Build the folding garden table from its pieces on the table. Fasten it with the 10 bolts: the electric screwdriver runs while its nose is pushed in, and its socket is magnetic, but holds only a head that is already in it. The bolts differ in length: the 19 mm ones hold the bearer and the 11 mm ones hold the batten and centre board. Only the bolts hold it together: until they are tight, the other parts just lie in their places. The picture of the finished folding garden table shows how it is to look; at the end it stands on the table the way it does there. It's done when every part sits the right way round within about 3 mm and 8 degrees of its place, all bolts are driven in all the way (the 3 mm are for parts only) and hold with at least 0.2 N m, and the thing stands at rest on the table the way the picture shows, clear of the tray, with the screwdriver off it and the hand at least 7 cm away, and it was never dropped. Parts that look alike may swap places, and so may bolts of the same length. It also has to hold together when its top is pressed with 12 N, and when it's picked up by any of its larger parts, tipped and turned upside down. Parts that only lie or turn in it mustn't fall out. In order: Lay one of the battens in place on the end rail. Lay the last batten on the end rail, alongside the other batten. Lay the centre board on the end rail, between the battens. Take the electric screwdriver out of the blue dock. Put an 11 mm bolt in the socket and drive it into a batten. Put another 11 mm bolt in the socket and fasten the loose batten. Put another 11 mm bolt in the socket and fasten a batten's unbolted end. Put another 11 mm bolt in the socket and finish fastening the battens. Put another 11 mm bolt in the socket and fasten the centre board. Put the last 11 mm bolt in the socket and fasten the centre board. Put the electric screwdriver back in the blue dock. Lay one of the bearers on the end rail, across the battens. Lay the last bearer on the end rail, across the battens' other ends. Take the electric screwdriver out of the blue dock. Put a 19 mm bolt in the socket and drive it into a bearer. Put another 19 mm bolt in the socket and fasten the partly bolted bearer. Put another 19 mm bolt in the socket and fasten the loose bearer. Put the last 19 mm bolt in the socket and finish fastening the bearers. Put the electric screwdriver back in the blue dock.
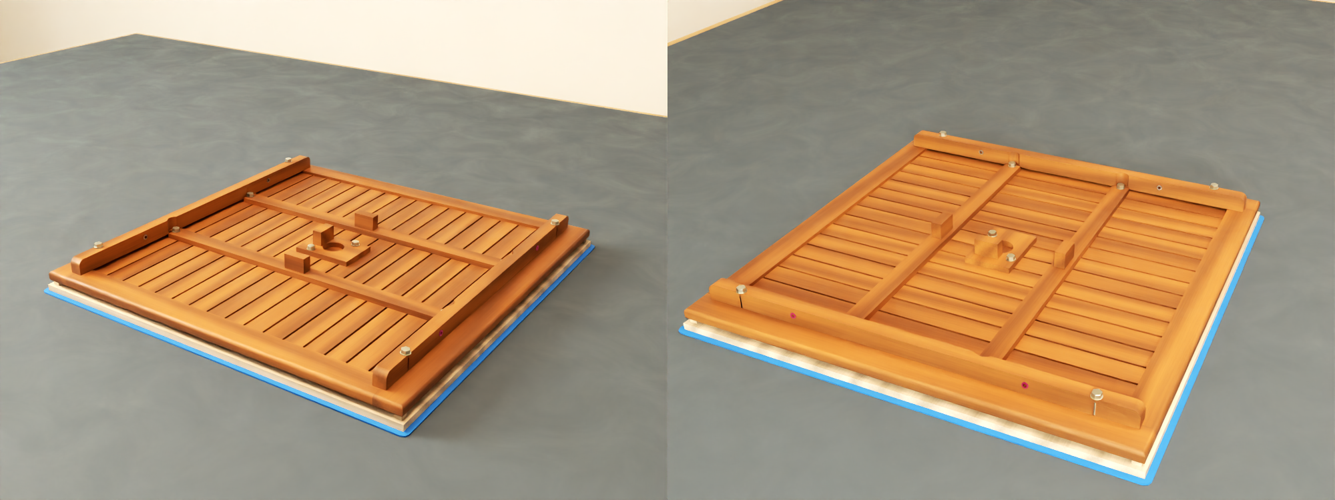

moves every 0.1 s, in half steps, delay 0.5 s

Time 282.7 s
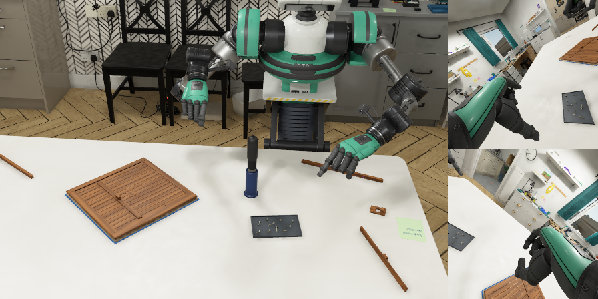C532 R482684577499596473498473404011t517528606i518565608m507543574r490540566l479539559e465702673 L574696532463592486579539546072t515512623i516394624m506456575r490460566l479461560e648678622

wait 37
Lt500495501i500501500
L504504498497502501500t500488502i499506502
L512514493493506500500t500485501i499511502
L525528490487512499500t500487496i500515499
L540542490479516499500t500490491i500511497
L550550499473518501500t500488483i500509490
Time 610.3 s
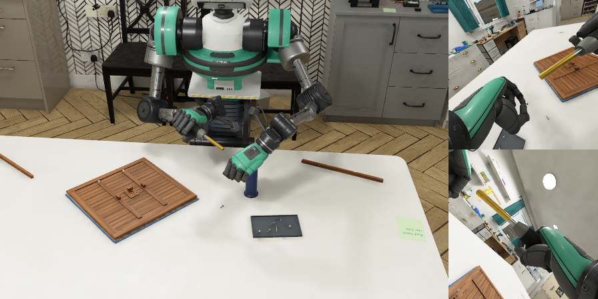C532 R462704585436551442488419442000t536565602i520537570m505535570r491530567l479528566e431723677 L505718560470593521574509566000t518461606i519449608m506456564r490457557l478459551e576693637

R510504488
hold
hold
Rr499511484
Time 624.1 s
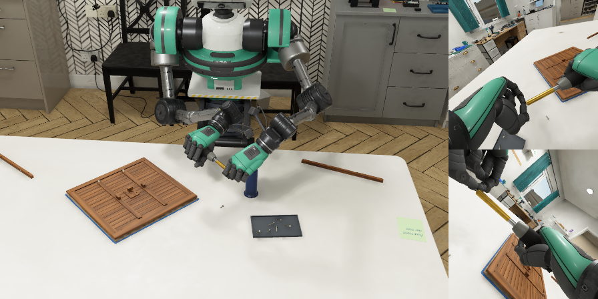C532 R473724584456586474452453426000t536565602i520537570m505535570r491530567l479528566e448721672 L505718560470593521574509566000t518462605i520449608m506456564r490457557l478459551e576693637

hold
Rt498505497
Rr500510484
Rm501508487
hold
Rl499513481
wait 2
Rr499510483
Rm500508486 Lt501496499
hold
Lt501496498
hold
Rm499508487
Rr498510484
hold
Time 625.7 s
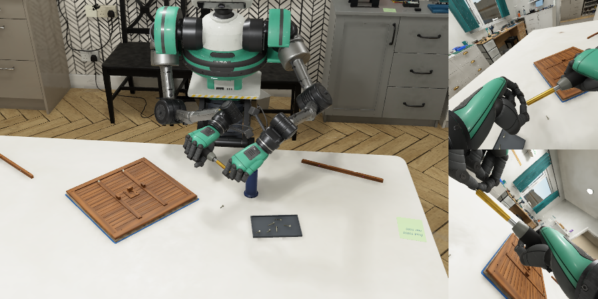C532 R473724584456586474452453426000t536565602i520537570m506535570r492530567l479528566e448721672 L505718560470593521574509566000t517462606i520449608m506456564r490457557l478459551e576693637

hold
hold
hold
hold
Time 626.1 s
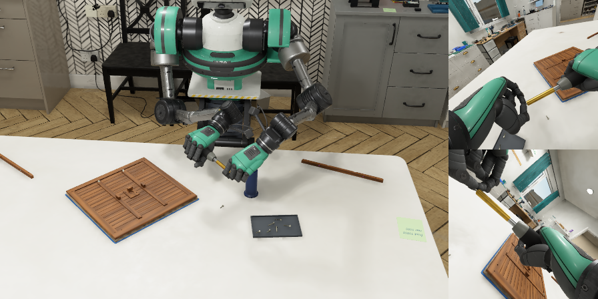C532 R473724584456586474452453426000t536565602i520537570m505535570r491530567l479528566e448721672 L505718560470593521574509566000t518462606i520449608m506456564r490457557l478459551e576693637

hold
Rm500508486 Lt500498499i500502499
Rr499510483 Lt500501500i500499500
hold
Lt500502500i500498500
Lt500503500i500497500
Lt500504500i500496500
Lt500506501i499492500m500501504r500501504l500501503
Rl498512482 Lt500503500m500500506
Rm501508487 Lt500501500i499495500m500500506l501503504
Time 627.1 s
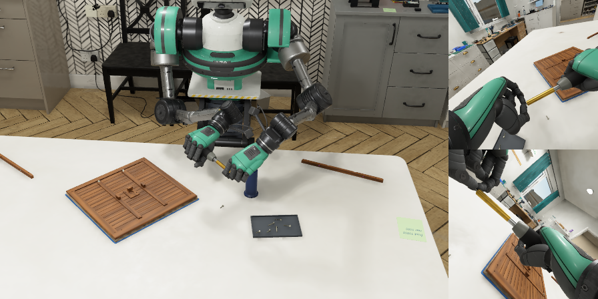C532 R473724584456586474452453426000t536565602i520537570m505535570r491530567l479528566e448721672 L505718560470593521574509566000t518462606i520448608m506456564r490457557l478459551e576693637

Lt500499500i499498500m500500506r500502504l501501504
Rr500510484 Lm500501505r500502504l501501504
hold
R498498503l499513482 Lr500500502l500500502
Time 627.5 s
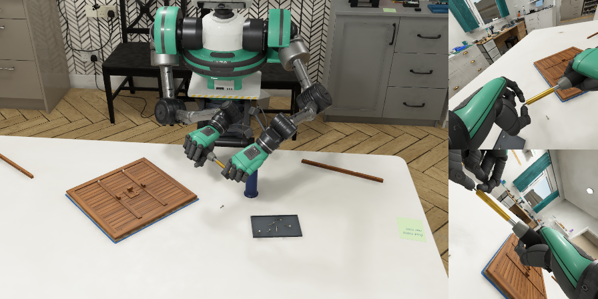C532 R473724584456586474451453426000t536565602i520537570m505535570r491530567l479528566e448721672 L505718560470593521574509566003t518468606i519442608m506456566r490458559l478459553e576693637

R496496507 L501500498r500500502
R487494516500500500500m500508486 L504500493
R478490524 L509502489498498499500
R466490523502500508500r499510484e466504509 L518506476495494497500t500499499i500501499
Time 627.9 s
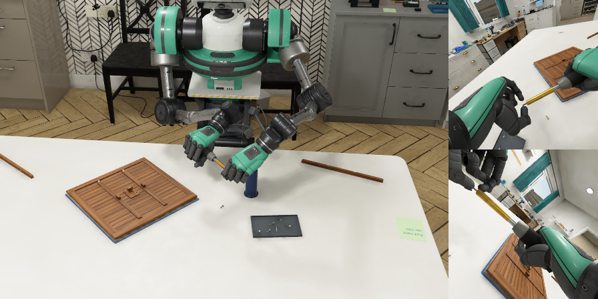C532 R473724584456586474451453426000t536565602i520537570m506535570r491530567l479528566e448721672 L505718560470593521574509566004t518467606i518438608m506457573r490460564l479461558e576693637

R458488513504500517500 L530510457488488492500t500496498i500504498m500499498r500499498l500500499
R453488498504500527500m499508487 L540516438483484489500m500500497r500500497l501500497
R452488486506500535500l498512481 L548524426479480489500m500500497r500500497
R452488478506500539500 L550532423478476490500t500498500i500502500m500500497r500500497l501499497
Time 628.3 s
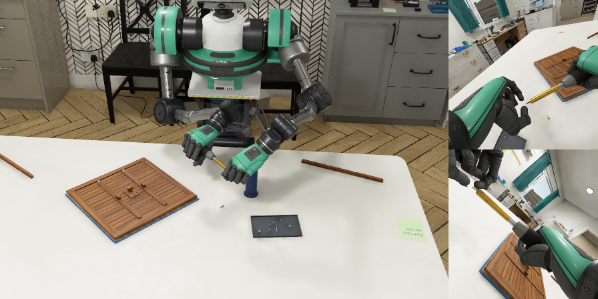C532 R472724586456586474452453426000t536565602i520537570m506535570r492530567l479528566e447722673 L505718559470593521574509566004t518467606i518438608m506457574r490460566l479461559e575693637

R451486476506500539500 L546536425477472492500m500500497r500500497l501500498
R452486474507502538500r498510484 L540536435479468496500t500503502i500498502m500500502r500500502l500500503
R456486476507502538500 L534536444479466499500m500500502r500501503
R458486477507504538500 L528538454483464501500m500500502r500500502
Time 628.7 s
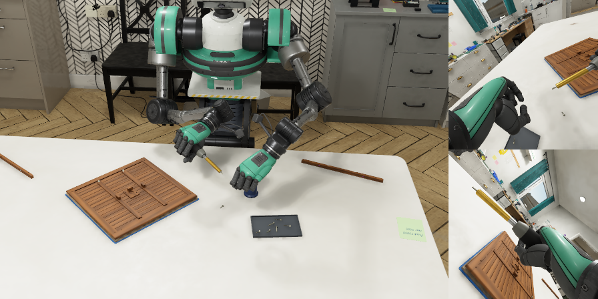C532 R463722588445580475459448425000t536565602i520537570m505535570r491530567l479528566e440722674 L512721549474596511569510572000t518464605i519442606m506457571r490460564l479461557e575691636

R459486478507504538500 L522540462486464503500m500500502r500500502l500500502
R462484478507506538500i501506486 L517540470490462505500m500500503l500500501
R464482482505506537500m500508486 L515540476491462506500
R468480484508508536500e484480477 L510536485494462506500r500499501
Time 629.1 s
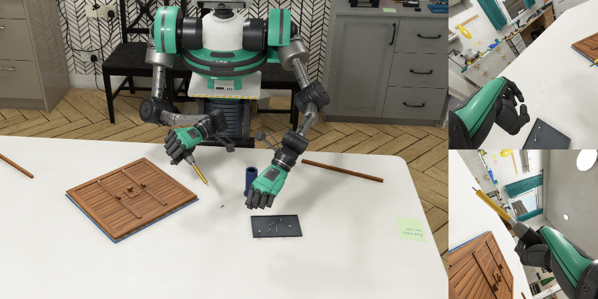C532 R452719583425563479473442423000t536565602i520537570m505535570r491530567l479528566e434720670 L521728534478597493554519582000t518464606i519442607m506457570r490460563l479461557e573691635

R470478483509510534500r499510484 L509530494497462505500
R475474484513512532500l499513481 L506524499500460504500
R478474486518514528500 L507522504501460506500
R487474487522514521500 L506516509505462503500
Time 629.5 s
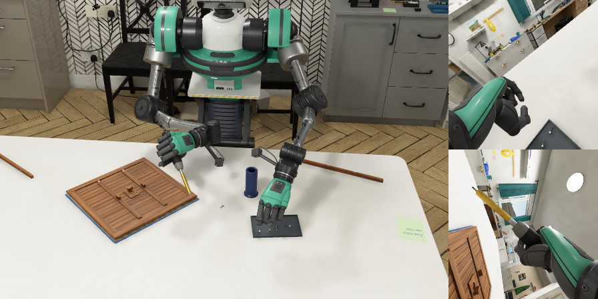C532 R444715578410541485487440421000t536565602i520537569m505535570r491530567l479528566e431717666 L525736526479596479532527591002t518466607i519440608m506457573r490460565l479461560e572695637

R493478486528512516500i500506486 L505510515506462502500
R497480486532510509500 L505502518508462498500
R499482487536508504500 L505498522511462498500e483506501
R499484490538506501500m501508487 L506494523512462496500
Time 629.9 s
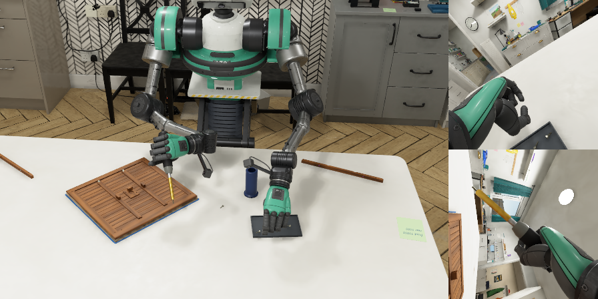C532 R437710575402518494495444417000t536565602i520537569m505535570r491530567l479528566e428713662 L527742524482595473506529596002t518466607i519440608m506457574r490460566l479461560e569699639

R501486491539504499500 L505492525512462496500
R500490493538502496500 L505486529513464494500
R500492493539500494500t497505497 L505482532515464491500
R501492491539500494500 L505482532516466489500
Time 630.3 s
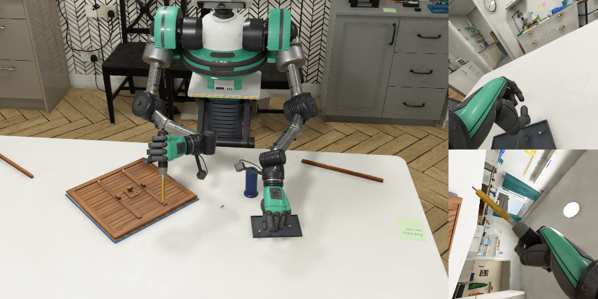C532 R436706573400507505493461408000t536565602i520537569m505535570r491530567l479528566e430710657 L529744527488596473480524595002t518466607i519440608m506457574r490460566l479461560e565703642

R501494491537498495500m500508487 L504484534518468490500
R500504493531498496500r499510484 L505496529514474493500
R499516494524500496500 L504514519510482495500
R499524497514500497500 L503524509508490495500
